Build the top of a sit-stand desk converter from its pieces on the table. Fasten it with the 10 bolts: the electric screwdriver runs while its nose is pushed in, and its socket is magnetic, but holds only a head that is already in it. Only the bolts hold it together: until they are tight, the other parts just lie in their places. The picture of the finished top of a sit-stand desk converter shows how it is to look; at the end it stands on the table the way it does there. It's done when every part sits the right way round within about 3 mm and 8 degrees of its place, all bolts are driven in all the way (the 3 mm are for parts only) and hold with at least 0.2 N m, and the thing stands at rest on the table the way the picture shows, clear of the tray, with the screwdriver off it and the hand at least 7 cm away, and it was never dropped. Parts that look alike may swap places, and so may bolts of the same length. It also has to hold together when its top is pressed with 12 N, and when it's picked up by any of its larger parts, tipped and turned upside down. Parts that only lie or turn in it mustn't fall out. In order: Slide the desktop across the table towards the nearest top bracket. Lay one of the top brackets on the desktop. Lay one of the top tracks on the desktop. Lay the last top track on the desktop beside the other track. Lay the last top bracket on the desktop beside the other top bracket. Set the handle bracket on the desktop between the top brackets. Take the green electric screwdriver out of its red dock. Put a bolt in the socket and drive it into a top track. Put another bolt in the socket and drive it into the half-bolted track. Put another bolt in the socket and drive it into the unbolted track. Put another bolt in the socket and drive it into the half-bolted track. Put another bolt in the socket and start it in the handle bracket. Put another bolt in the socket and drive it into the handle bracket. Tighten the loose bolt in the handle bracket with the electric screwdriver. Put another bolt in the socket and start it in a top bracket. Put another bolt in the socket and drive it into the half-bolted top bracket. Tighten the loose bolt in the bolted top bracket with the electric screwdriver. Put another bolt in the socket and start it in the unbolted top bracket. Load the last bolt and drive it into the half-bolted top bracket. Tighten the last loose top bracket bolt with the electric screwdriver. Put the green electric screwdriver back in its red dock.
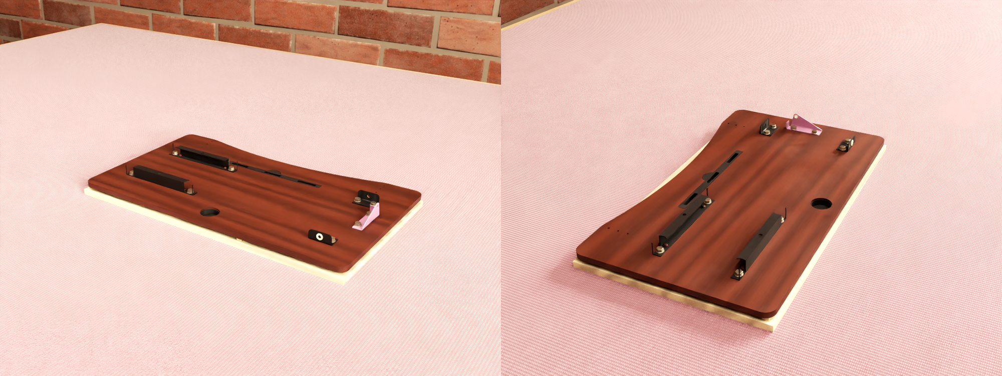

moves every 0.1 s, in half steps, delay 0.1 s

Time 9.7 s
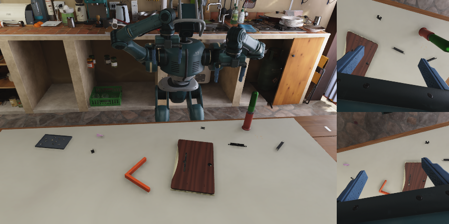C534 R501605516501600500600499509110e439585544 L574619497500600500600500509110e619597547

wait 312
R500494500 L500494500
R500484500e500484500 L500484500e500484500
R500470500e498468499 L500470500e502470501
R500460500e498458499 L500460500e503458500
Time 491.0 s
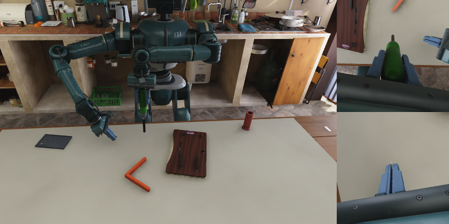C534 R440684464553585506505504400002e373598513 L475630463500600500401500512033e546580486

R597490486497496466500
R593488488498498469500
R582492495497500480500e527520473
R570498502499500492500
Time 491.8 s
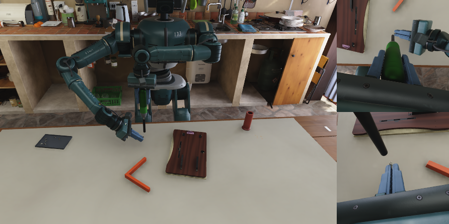C534 R473682462575566506508500400002e383608502 L475630463500600500401500512033e546579486

hold
hold
hold
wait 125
L500502500
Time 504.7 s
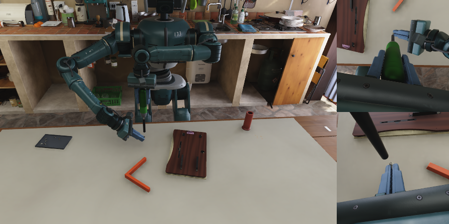C534 R473681462575566506508500400002e384608502 L475630463500600500401500512033e546579486

L500506500
L501508498
L500508497
L500508497
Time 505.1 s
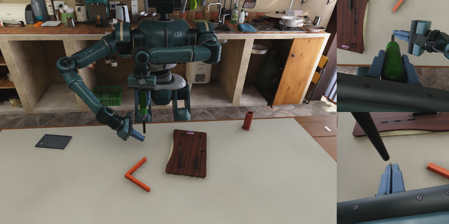C534 R473681462575566506508500400002e384608502 L475632463500600500401500512033e546580486

L498506499
L498506499
L498506499
L500508500
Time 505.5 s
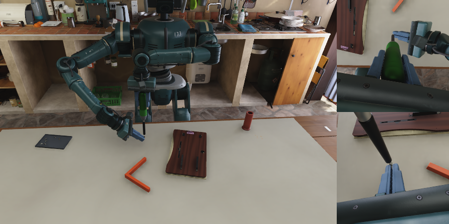C534 R473681462575566506508500400002e384608502 L474634463500600500401500512033e546581486

L500508500
L502508501
L502506501
L500506500
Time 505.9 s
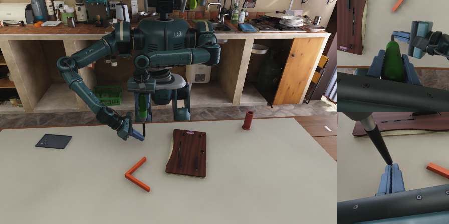C534 R473681462575566506508500400002e384608502 L475636463500600500401500512033e546582486

hold
L500500500
hold
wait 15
L500500500500486500500
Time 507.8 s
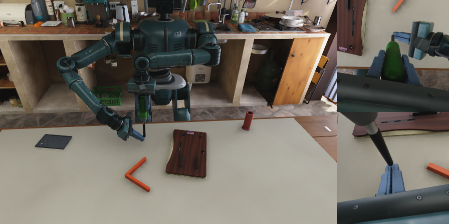C534 R473681462575566506508500400002e384608502 L475637462500600500401500512033e546583486

L500500500500470500500
L500502500500462500500
R500498500 L499502502500462500500
L499500502500462500500
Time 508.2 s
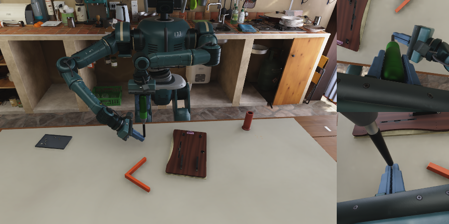C534 R473682462575566506508500400002e384608502 L474637462500600500400500494033e546583486

L497500500500462500500
L498500499500462500500
L500500497500462500500
L502500497500462500500
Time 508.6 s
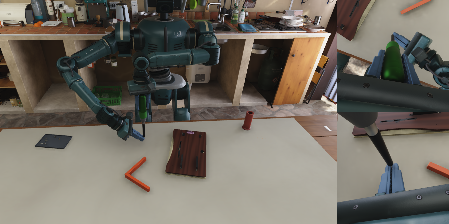C534 R473682462575566506508500400002e384608502 L474637462500600500407500463033e545582486

L502500497500462500500
L503500500500462500500
L502500501500462500500
L500500503499462502500
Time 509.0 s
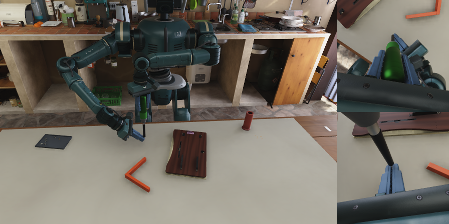C534 R473681462575566506508500400001e384607502 L474637462500600500419500441033e546582486

L498500503500462500500
L497500500500462500500
L497500500500462500500
L498498499502462501500
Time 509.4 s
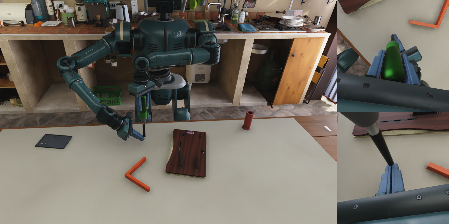C534 R473681462575566506508500400001e384607502 L474637462501600500439500421033e545582486

L500500500500468503500
L500500500499510502500
L500500500500562500500
L500500500500588500500
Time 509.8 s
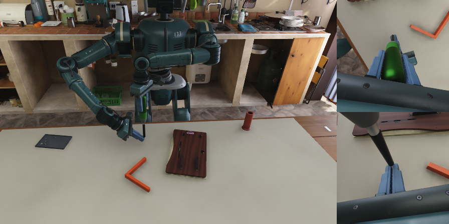C534 R473681462575566506508500400002e384607502 L474637462500600500451500413033e546581486

L500500500500594500500
L500498500502594501500
L499498502502594501500
L499500502499596502500
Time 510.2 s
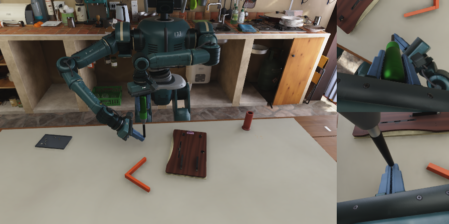C534 R473681462575566506508500400001e384607502 L474637462501600500408501462033e545582486

L499500502499594502500
L500502500
L500500500502502501500
L500500500502484501500
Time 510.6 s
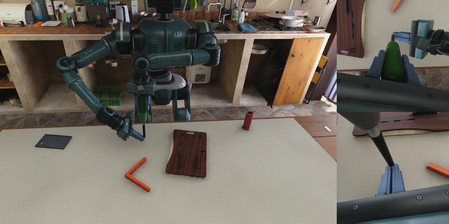C534 R473682462575566506508500400002e384607502 L474638462500600500402500519033e546583486

hold
hold
hold
hold
R500498500
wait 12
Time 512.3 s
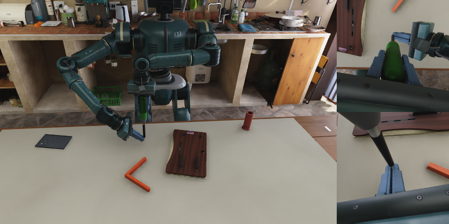C534 R473681462575566506508500400002e384607502 L474638462500600500401500513033e546583486

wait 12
R500500500500500500515
R500500500500500500510
hold
hold
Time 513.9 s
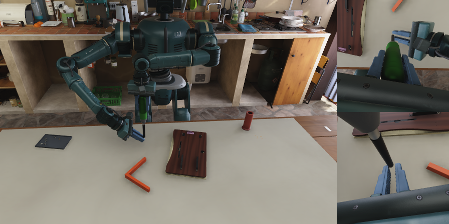C534 R473681462575566506508500400012e384607502 L474638462500600500401500513033e546583486

L500494500
L506480499
L520470497
L551480488
R500500500 L582500475
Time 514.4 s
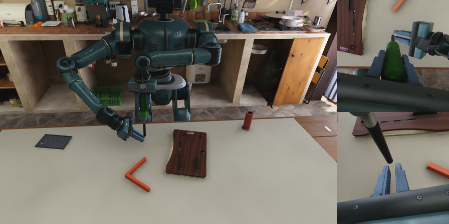C534 R473681462575566506508500400012e384608502 L477634462500600500401500513033e550581485

R497502490 L600508471
R497502480 L602510472
R523504462499500504500 L599508473e579498513
R554504445500500507500 L598508470
